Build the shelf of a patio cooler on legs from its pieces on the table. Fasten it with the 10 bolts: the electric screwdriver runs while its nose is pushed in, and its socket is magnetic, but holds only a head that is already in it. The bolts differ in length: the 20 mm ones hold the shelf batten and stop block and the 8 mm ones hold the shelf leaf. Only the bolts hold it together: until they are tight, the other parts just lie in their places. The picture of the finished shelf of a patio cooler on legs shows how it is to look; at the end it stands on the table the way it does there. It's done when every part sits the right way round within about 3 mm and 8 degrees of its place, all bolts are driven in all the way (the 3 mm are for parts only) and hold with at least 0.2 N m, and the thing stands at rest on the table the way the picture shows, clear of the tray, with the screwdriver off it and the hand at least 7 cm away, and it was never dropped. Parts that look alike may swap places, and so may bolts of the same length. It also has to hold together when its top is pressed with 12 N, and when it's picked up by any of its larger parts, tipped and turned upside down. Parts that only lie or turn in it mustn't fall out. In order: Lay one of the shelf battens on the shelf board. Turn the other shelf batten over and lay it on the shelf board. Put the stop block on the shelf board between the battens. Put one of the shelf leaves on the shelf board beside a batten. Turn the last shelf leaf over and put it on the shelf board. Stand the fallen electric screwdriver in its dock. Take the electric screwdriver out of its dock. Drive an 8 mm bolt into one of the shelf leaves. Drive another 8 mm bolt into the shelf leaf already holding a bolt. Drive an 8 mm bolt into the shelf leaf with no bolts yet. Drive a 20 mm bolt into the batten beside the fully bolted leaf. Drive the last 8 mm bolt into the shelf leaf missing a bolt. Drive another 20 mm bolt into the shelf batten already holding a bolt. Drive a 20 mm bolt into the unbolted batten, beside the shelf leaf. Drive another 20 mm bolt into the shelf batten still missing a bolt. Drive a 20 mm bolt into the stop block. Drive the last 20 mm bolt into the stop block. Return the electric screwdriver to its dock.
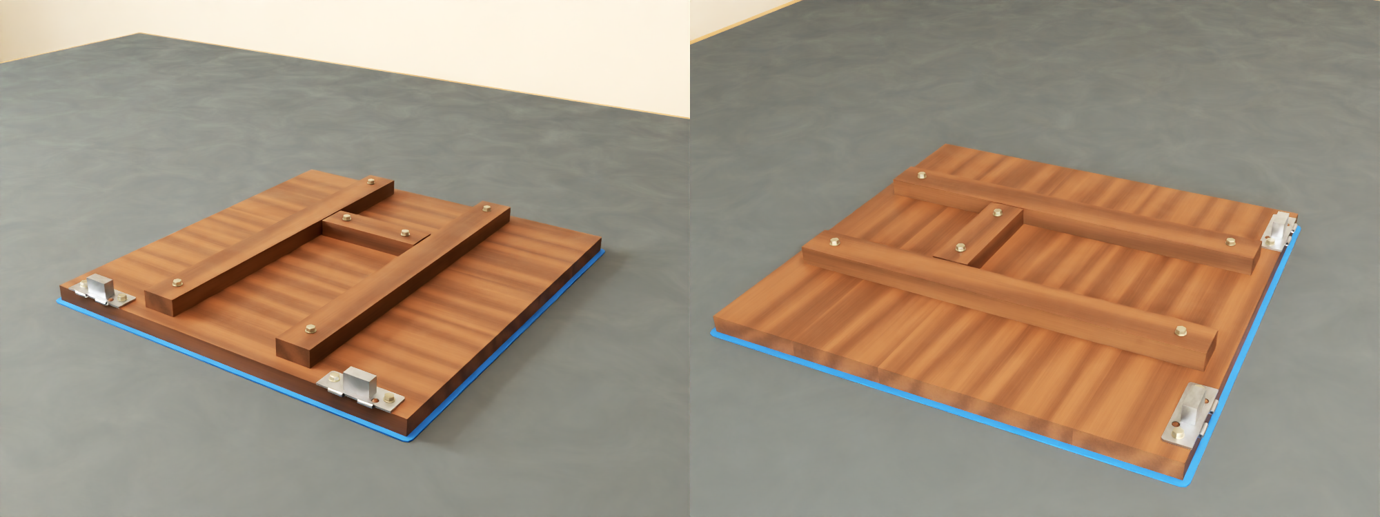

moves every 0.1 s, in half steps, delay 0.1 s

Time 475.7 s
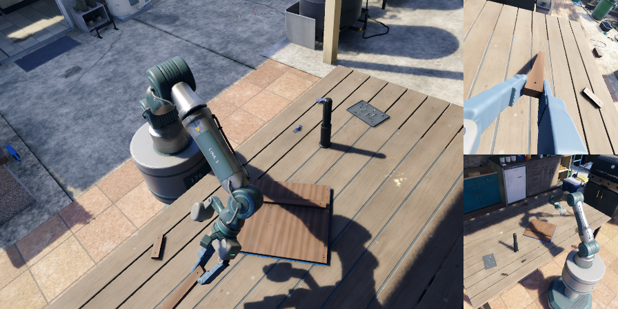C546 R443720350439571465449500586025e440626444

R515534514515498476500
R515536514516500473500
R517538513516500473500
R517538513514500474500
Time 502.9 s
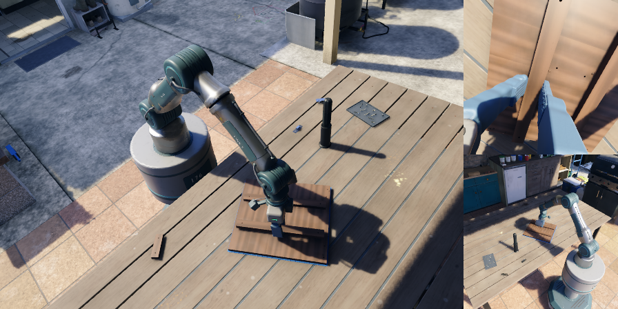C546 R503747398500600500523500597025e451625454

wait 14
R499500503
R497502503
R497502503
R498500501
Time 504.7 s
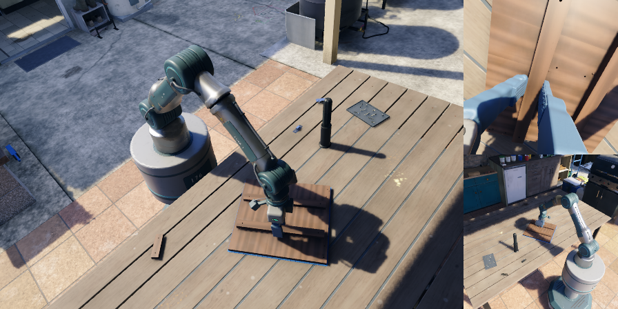C546 R503748398500600500523500597025e451625454

hold
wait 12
R498500501
R499504503
R499504503
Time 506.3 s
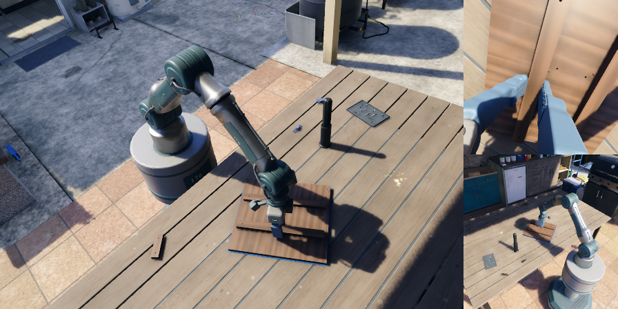C546 R503749398500600500523500597025e451625454

hold
R498502501501500502515
hold
hold
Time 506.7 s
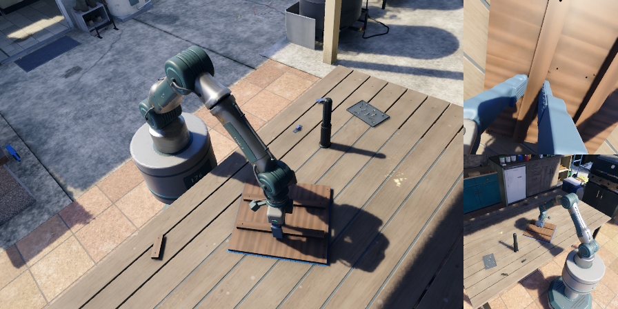C546 R503749398500600500523500597026e451625453

hold
R499500504
R501498508
R501498510
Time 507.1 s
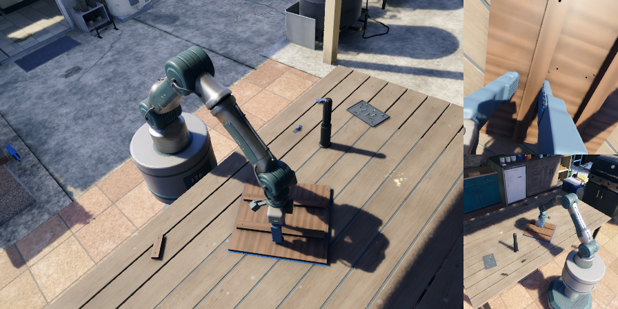C546 R503749398500600500523500597040e452626453

R501498508
hold
hold
hold
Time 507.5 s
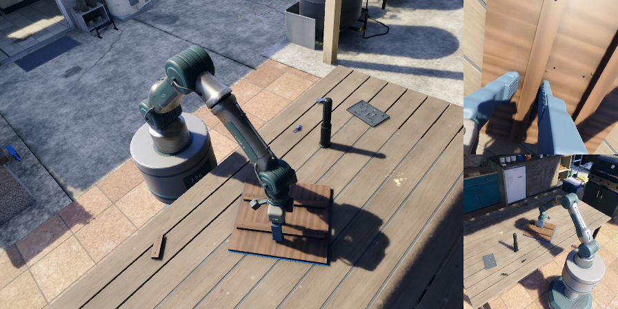C546 R503749399500600500523500597040e452625454

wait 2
R498486501
R496472501
R487466505
R473472507
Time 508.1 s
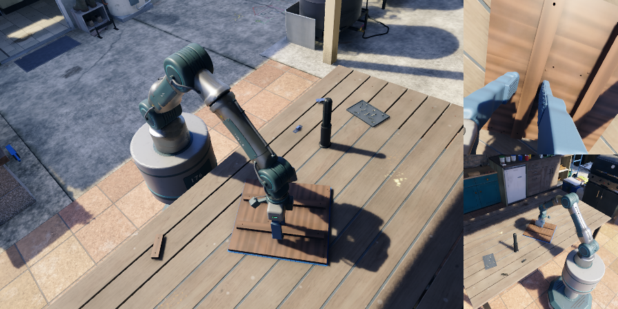C546 R503746399500600500523500597040e451624455

R453476512
R435476514
R427478516
R431482515
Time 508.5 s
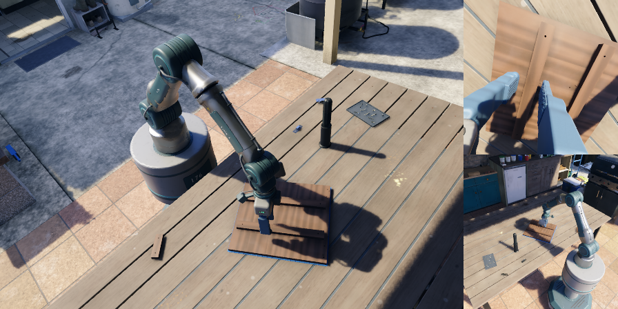C546 R492741402500600500523500597040e445618458

R445486512
R461490509
R479492505
R491496503
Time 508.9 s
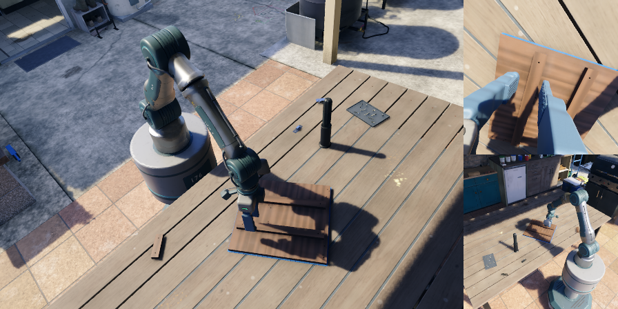C546 R482739404500600500523500597040e437613461

hold
hold
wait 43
R494498502500502500500
R481498500500508500500
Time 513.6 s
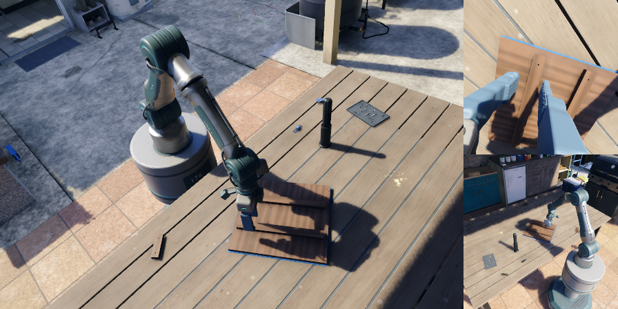C546 R482739404500600500523500597040e437612461

R465498497499516498500
R449498494499526498500
R439500493500532500500
R432500492500534500500
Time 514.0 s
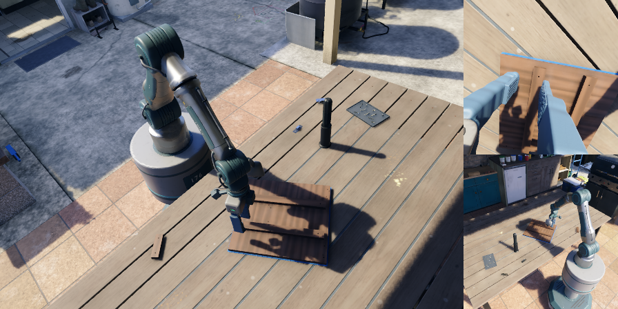C546 R474739403500600500537500593040e434611462

R429498490500536500500
R429498490500538500500
R429498490500536500500
R429498490501536502500
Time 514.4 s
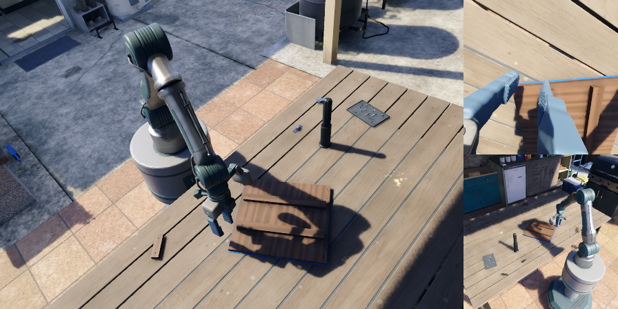C546 R459739400501600500560500580040e427609461

R430498492501536502500
R432502492500536500500
R432500492498536501500
R429500490499536503500
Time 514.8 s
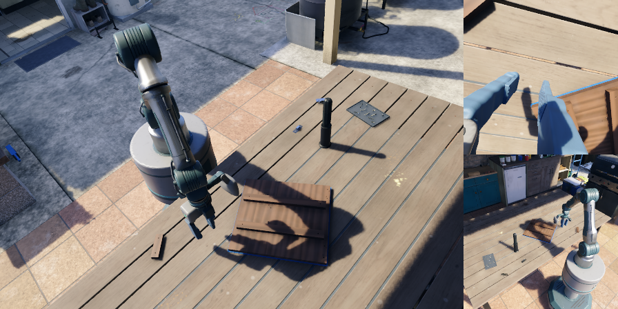C546 R445740398501600500579499562040e420607461

R429500490499536503500
R429500490500538500500
R429498490500538500500
R429498490501536502500
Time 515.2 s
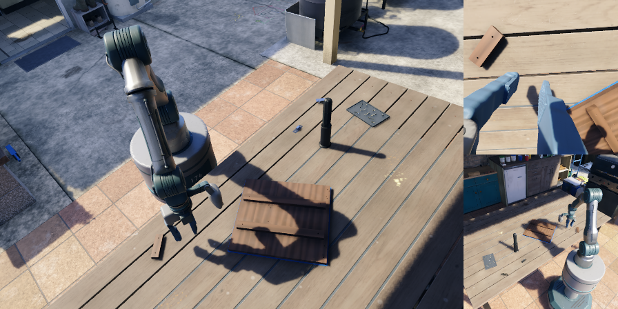C546 R430740396501600500593499538040e414607460

R429498490499536503500
R430498492498536501500
R432498493498536501500
R437502494501532502500
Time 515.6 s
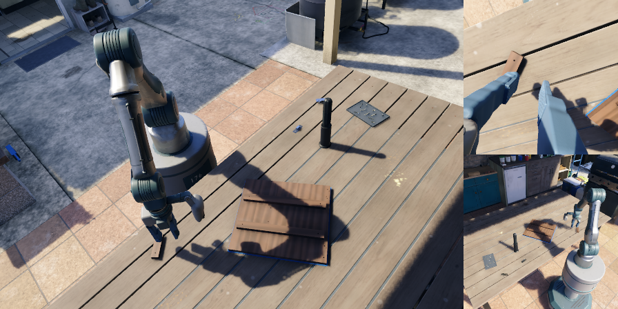C546 R415740393501600500599499512040e408607459

R446508495501526502500
R458516495499516503500
R472518499
R485510501500502500500
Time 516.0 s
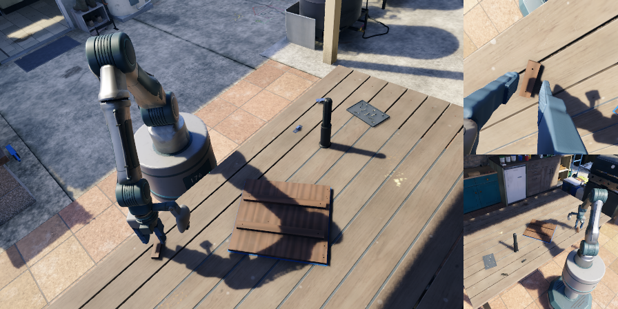C546 R405743392500600500600500496040e403608457

hold
hold
hold
R501498502
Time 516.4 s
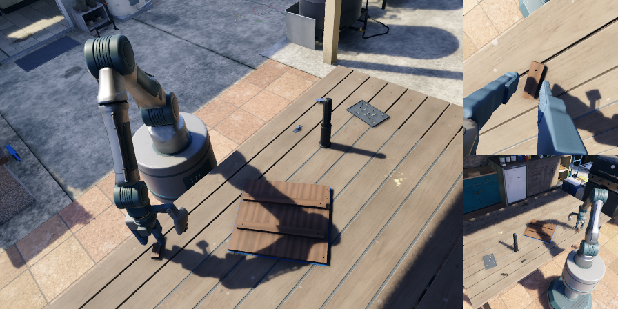C546 R404744392500600500600500496040e402608455

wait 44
R501500502
R499512498
R501522496
R499524496
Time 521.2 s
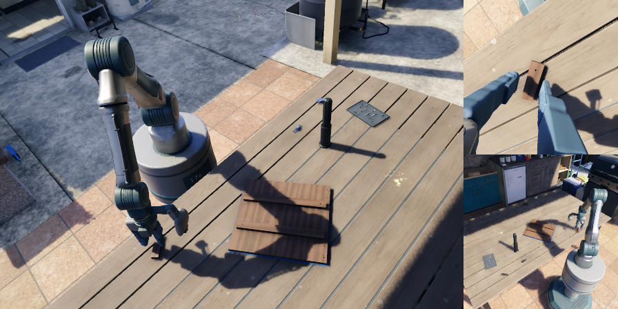C546 R404746391500600500600500496040e402609454

R500520500498500501500
R501516502
R501514502
R501508502
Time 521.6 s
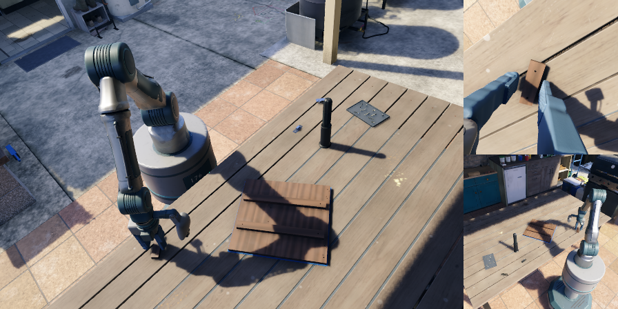C546 R404750390500600500600500496040e402611451

hold
hold
hold
R499498503
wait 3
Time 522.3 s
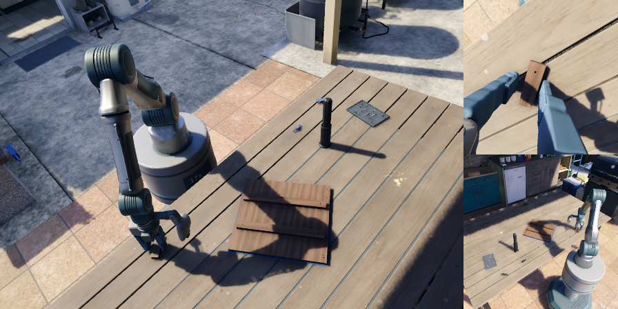C546 R404751390500600500600500496040e402612450

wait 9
R499498503
R497500503
R494502502
R496504501
R498502501
R499502503
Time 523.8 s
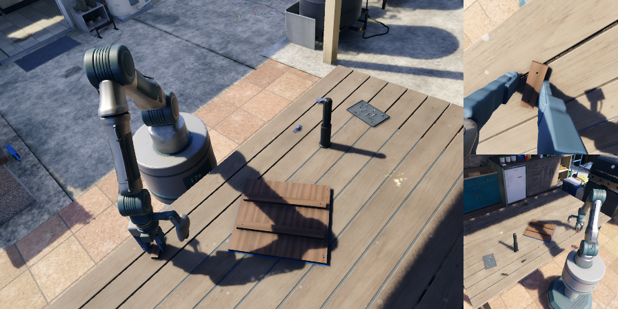C546 R403752390500600500600500496040e402612449

R501498502
hold
hold
hold
R499498503
hold
R499498503500500500460
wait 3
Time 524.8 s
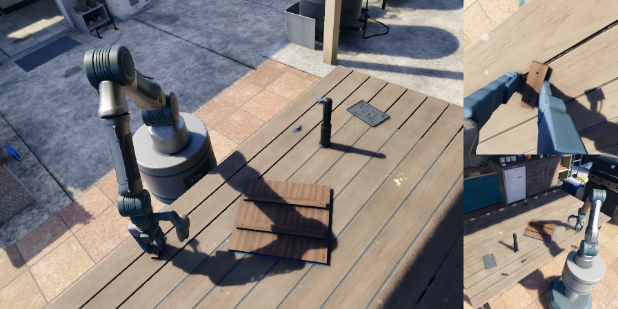C546 R403752390500600500600500496039e402612449

hold
hold
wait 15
R501488502
R501468502
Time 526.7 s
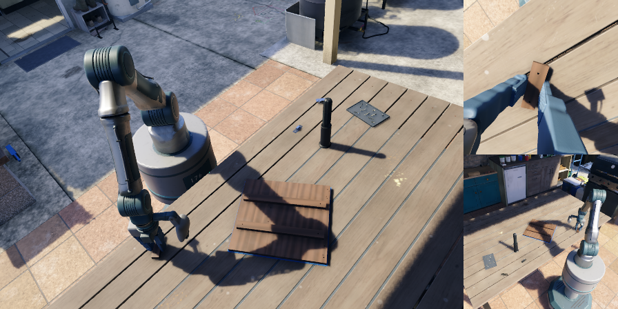C546 R403752390500600500600500496025e402612449

R507450502
R521444506
R546452510500502500500
R575474517500504500500
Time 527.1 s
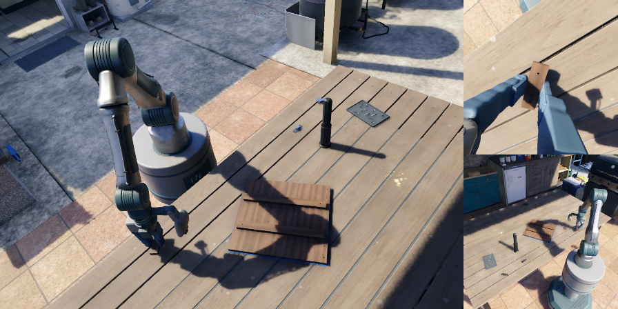C546 R404744391500600500600500496025e403609455

R596494520502504499500
R604502520500504500500
R606500519499506498500
R606498521
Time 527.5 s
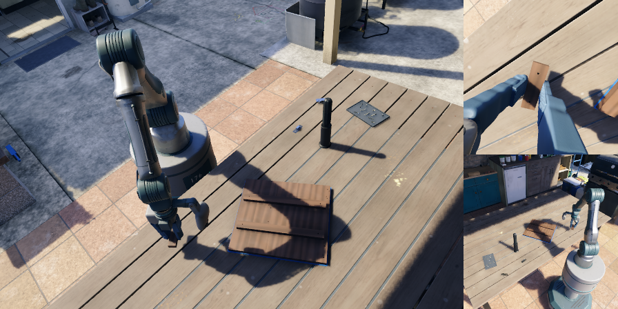C546 R422741394499600500600501493025e411607458

R607496523501506496500
R606496525501506497500
R606496527499506498500
R610498524499504498500
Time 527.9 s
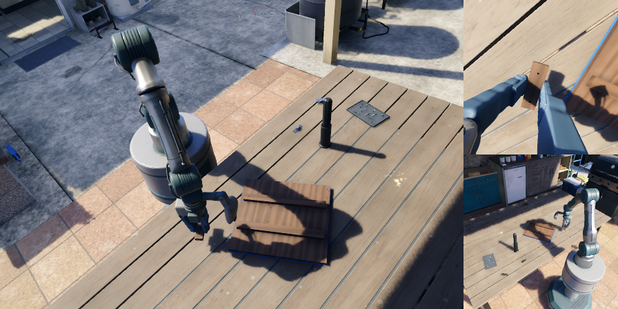C546 R444741398499600500599501488025e420608460

R610500520499504498500
R609500516501506497500
R610500518501506497500
R610498520499506498500
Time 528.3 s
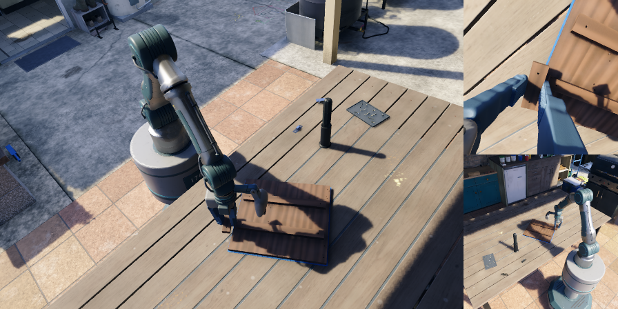C546 R467741402499600500599501485025e431611461

R611498521499506498500
R611498521
R604498522501504496500
R593498519499506496500
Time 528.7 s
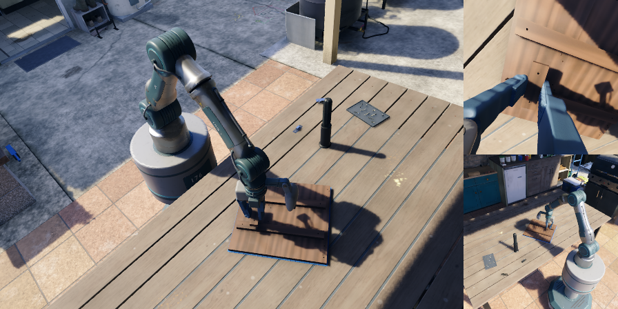C546 R490742406499600500598501481025e442615461

R575498515
R556498510500502500500
R536498507501502497500
hold
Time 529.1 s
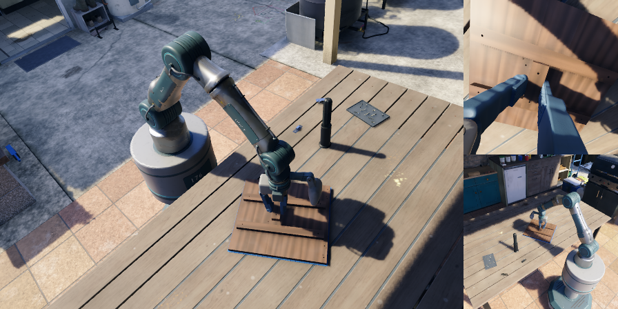C546 R507742410499600499598501478025e451619462

hold
R498496501500500500500
hold
hold
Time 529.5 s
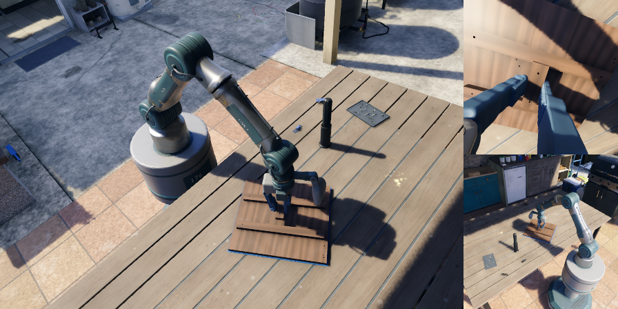C546 R509742410500600500597500477025e452620462

hold
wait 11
R490498501
R473498503
R459500503
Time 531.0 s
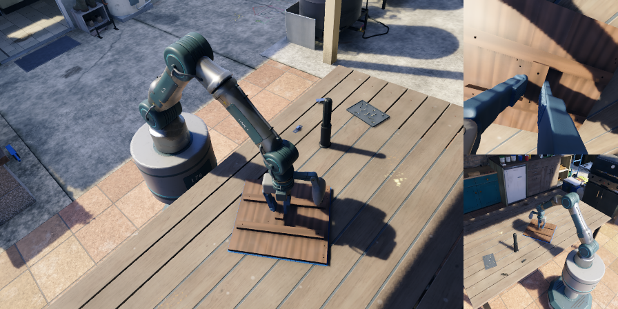C546 R508742410500600500597500477025e451620462

R453502503
R458508502
R475510500
R490512501
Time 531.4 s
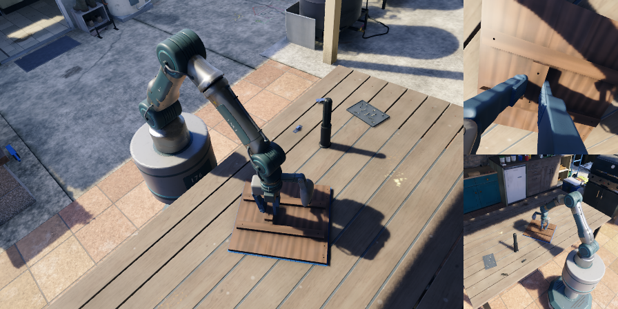C546 R499743410500600500597500477025e447617462

R494506502
hold
R498496501
hold
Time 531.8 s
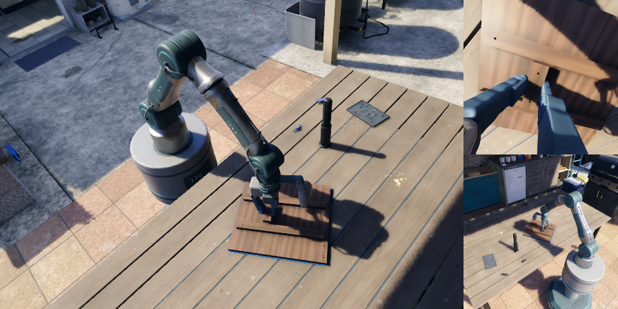C546 R498745410500600500597500477025e447617461

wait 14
R499500503
R499502503
R499504503
R498504501
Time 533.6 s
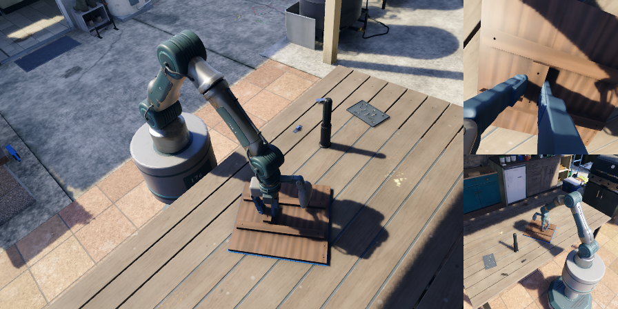C546 R498745410500600500597500477025e447618461

R498506501
R498506501
R499504503
R499504503
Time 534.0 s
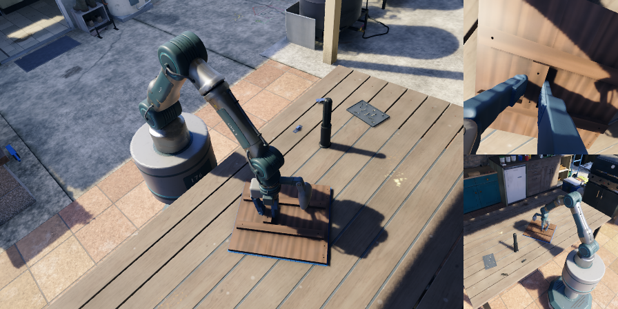C546 R498747410500600500597500477025e448618461

R499506503
R498506501
hold
hold
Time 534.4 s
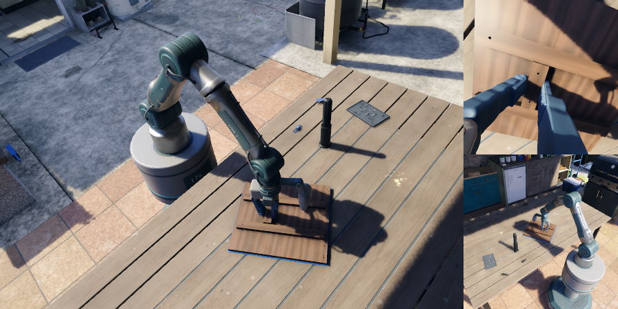C546 R498748411500600500597500477025e448619460

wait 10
R500498500
R502498499
hold
hold
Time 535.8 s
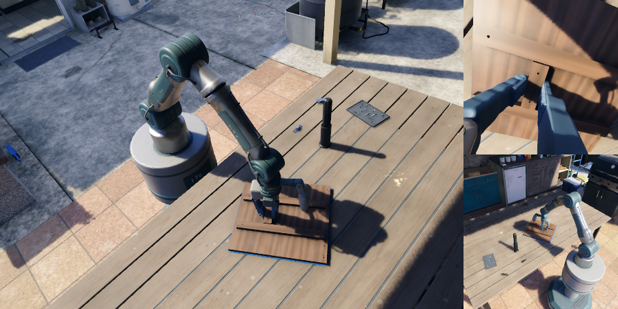C546 R499749410500600500597500477025e449619460

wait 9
R499500503
R499504503
hold
R498500501500500500515
hold
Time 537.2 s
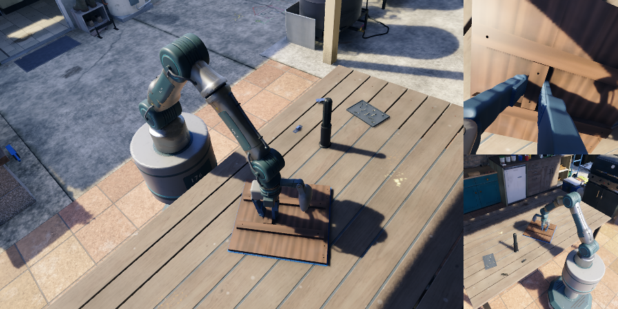C546 R499749410500600500597500477025e449619460

hold
hold
hold
R503498501
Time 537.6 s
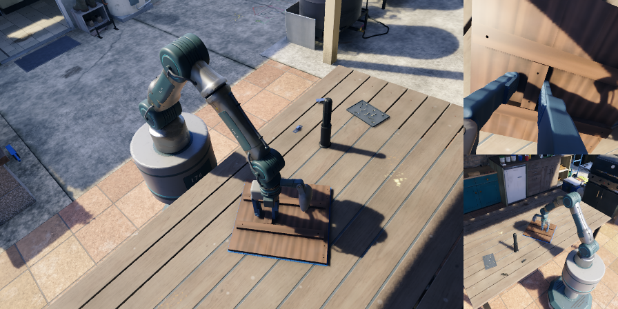C546 R499749410500600500597500477040e449619460

R508498499
R508498499
hold
hold
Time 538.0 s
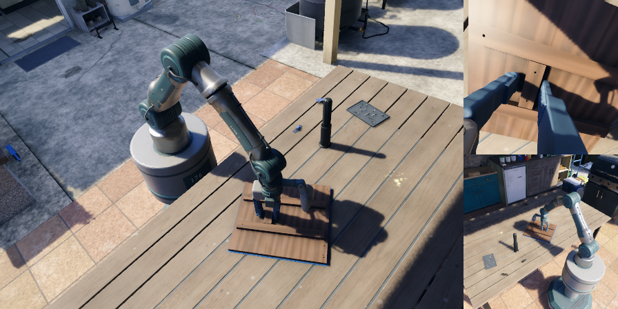C546 R500749410500600500597500477040e450620460

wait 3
R499496503
R498484501
R498472501
R499462504
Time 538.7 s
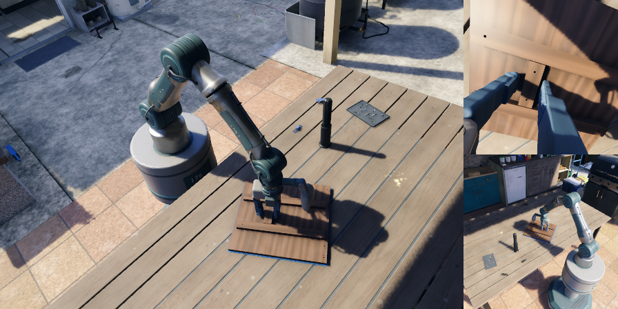C546 R500747410500600500597500477040e449620460

R500460513
R499464515
R497470516
R497482510
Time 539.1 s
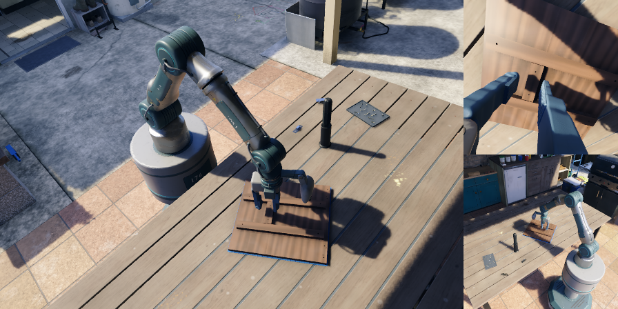C546 R500740412500600500597500477040e446616464

R499492504
hold
hold
hold
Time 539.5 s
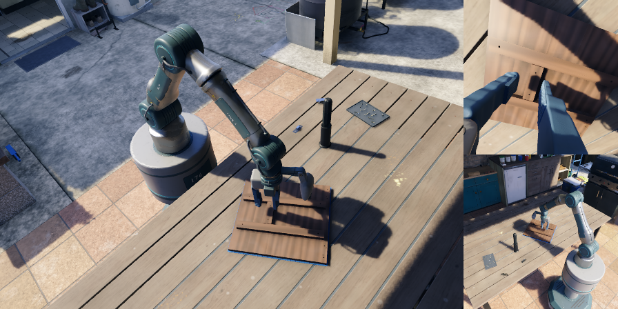C546 R500739413500600500597500477040e446615465

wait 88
R499494503500500500490
R501478508
R505458520499496498500
R512450542499490496500
R519456568499482496500
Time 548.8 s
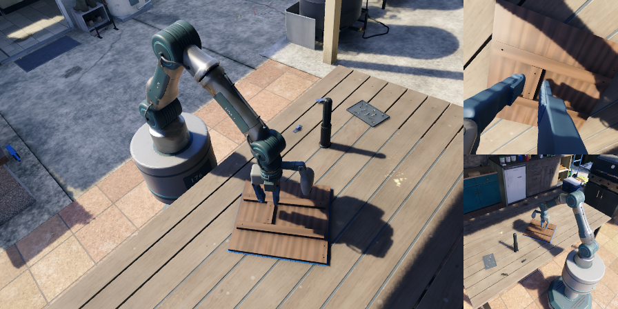C546 R501733416501600500598499479029e444613467

R530472589499474496500
R538490599501468496500
R541500602501466496500
R539500601501468496500
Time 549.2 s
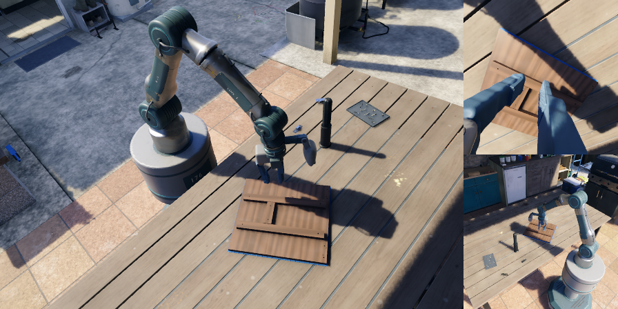C546 R507729434504600499600496498030e442608477

R537498602503468495500
R535498602502466493500
R535500602502466493500
R537498604504468494500
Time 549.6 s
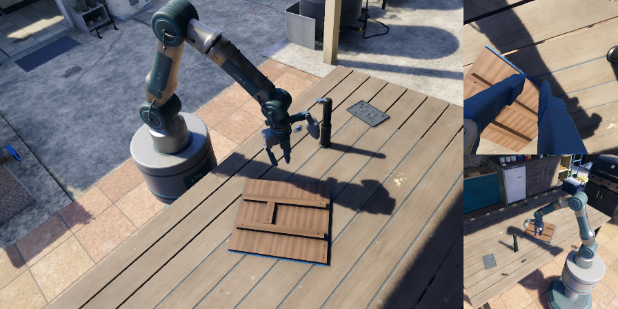C546 R515729455507600500597493522030e443606486

R537498604504468494500
R535496604504466494500
R535496604504466494500
R537496604504466494500
